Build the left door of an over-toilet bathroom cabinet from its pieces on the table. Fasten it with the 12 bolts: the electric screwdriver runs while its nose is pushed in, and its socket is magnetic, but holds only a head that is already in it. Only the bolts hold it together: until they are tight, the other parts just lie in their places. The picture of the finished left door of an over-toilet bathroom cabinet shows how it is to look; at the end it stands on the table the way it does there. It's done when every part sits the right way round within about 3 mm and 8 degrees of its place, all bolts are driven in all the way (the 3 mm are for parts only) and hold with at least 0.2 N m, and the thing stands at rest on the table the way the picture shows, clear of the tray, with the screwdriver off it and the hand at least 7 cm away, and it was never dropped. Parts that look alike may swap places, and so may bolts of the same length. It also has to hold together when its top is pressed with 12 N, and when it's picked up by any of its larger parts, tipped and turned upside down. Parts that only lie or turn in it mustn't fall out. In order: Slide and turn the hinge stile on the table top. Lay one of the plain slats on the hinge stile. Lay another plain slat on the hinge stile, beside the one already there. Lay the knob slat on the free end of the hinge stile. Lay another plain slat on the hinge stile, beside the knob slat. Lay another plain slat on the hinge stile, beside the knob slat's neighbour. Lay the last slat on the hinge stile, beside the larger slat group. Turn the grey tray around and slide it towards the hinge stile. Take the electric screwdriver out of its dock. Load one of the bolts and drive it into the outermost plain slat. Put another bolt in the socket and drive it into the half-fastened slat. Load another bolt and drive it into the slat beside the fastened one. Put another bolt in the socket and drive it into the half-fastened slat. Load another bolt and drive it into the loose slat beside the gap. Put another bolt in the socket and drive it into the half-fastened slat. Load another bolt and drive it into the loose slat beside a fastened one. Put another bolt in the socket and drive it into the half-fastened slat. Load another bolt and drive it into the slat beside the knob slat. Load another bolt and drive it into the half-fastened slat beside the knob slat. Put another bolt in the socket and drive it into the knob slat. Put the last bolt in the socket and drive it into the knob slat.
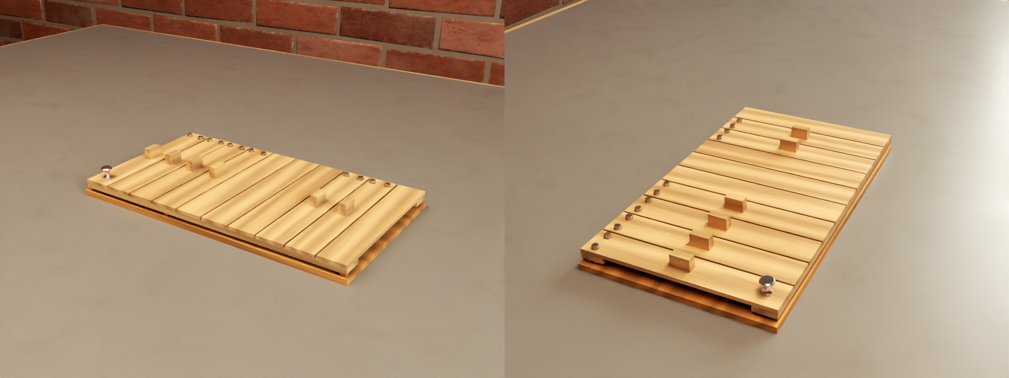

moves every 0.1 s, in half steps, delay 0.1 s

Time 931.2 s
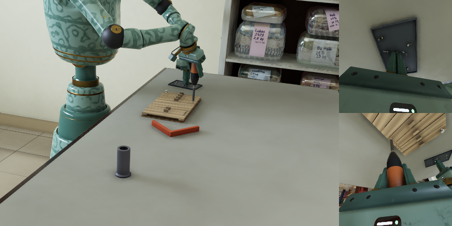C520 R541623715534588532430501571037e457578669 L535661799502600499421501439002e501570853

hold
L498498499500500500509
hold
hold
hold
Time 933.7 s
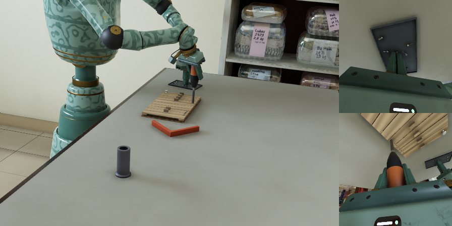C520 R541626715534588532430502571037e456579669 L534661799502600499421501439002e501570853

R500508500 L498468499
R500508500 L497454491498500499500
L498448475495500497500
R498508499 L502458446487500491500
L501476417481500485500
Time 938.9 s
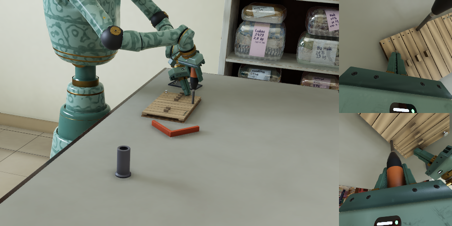C520 R541628715535588532430502571037e456580669 L535655738537581454421501438002e497584829

R500490500
R499484502
R496480502
R497488501
hold
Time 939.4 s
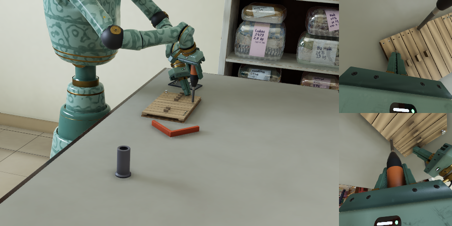C520 R541625716534588532430502571037e456579669 L535655738537581454421500438002e497584829

hold
hold
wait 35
R500490500 L500502500
R501478503502500501500 L499492502
R502470511506500506500 L498480503
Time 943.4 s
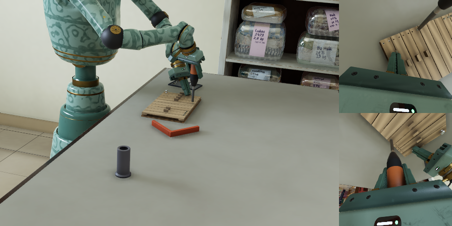C520 R541624716534588532430501571037e456579669 L535655738537581454421500438002e497584829

R501472524511500512500 L498466503
R502480537518502516500 L494464513498498499500
R503486547522502521500 L487468527497496498500
R503486554524502525500 L479478539495496497500
R501486558526502526500 L474490550493496496500
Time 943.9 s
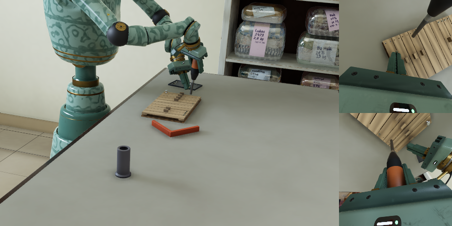C520 R542619724521587545432480570037e464575675 L534647742538580453422500437002e497582838

R499484557527502525500 L470500557493494493500
R500484555529502526500 L469500559493494493500
R503484554526502526500 L471498555493494493500
R502484556526502526500 L474498550493496496500
R499488557524502523500 L475500546495496497500
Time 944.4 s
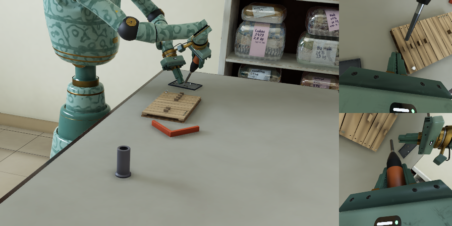C520 R542616738504577564440450563037e471572685 L527646756544575451425501433002e490584852

R495498552520502518500 L477500540496496495500
R492508542515500514500 L479500532496496495500
R486516529 L484498525
R486516517 L488498518498498499500
R491510506
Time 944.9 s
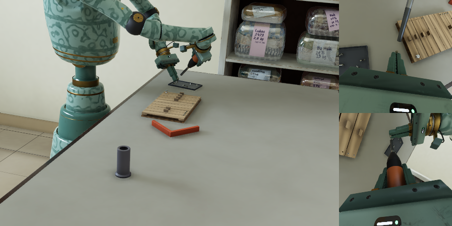C520 R541618751494566575450433554037e474571696 L522646766548571449428500431002e483583863

L497500501498500499500
hold
hold
hold
hold
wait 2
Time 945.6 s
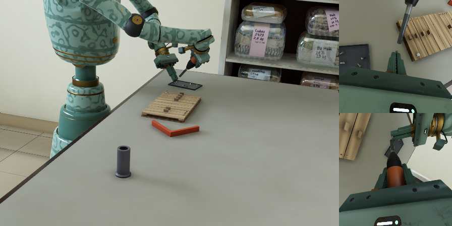C520 R540619751494566575450433554037e474571696 L521646767549571449428500431002e482583863

hold
hold
R497498501502500501500
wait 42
L500498500500500500509
L501496498503500502500
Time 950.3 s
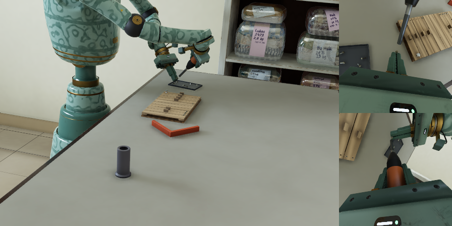C520 R540619751493565576450432554037e474571696 L521646767549571449428500431002e482583863

L505492496507500507500
L506490494511500509500
L507490493514500512500
L505490492512500510500
L505486492507500507500
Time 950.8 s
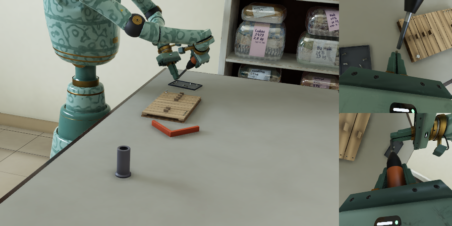C520 R540619751493565576450432554037e474571696 L523644765543579456428501431002e488581859

L504486493
L505488492
L508488491
L509484489
L509486489489500491500
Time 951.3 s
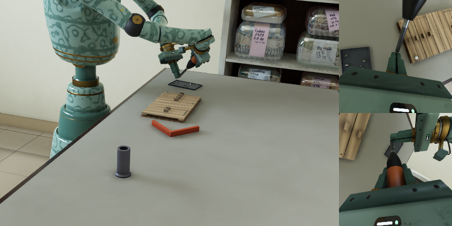C520 R540618751494565576450432554037e474571696 L524642764541581458428501431003e490580857

R496502502 L509488489479500481509
L507490493480500480500
L507492497
hold
L505492496
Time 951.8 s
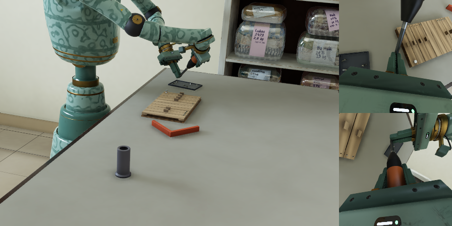C520 R540618751494565576450433554037e474571696 L525641763548572450428500431003e487582860

L502492494
L502492494
L502498497
L502500501
L499502502
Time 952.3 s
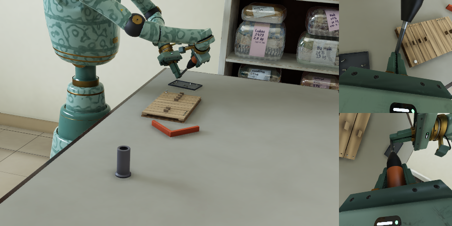C520 R540618751494565576450433554037e474571696 L525642763548572450428500431003e486582860

L496504502
L496504502498500499500
hold
hold
hold
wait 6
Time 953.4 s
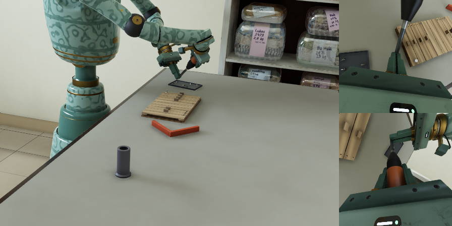C520 R540619751494565575450433554037e474571696 L524642763549571449428500431002e485582860

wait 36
L500500500500500500515
R498498499500500500500 L500500500500500500507
R500496500
R501494498 L496496502
R503492499 L493492507
R503492495 L488486511500498500500
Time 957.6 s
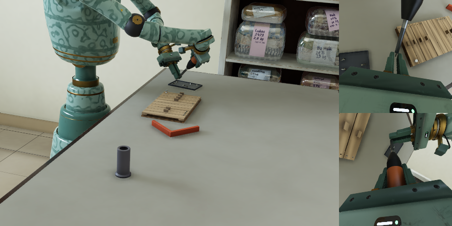C520 R540618751494565575450433554037e474571696 L524642763549571449428500431009e485582861

R504490493 L483480515500496500500
R504486493 L489484517501484503500
R506484494 L499494516501468506500
R507484490498500499500 L506504516503454509500
R508484488 L511506519503444509500e469548460
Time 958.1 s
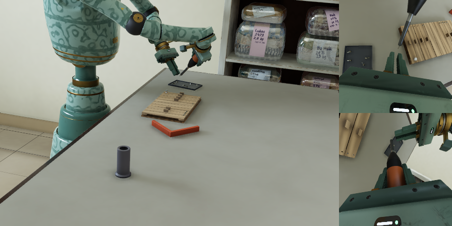C520 R542615750494566575450433554037e475569696 L523639768554573458440499420009e481585861

R504488486496500495500 L512508522503438509500
R500492486494500494500 L509510523504436512500
R497498483493500493500 L507510522504434512500
R498498484493498493500 L506508520502434511500
R499500483491498492500 L504506519501436510500
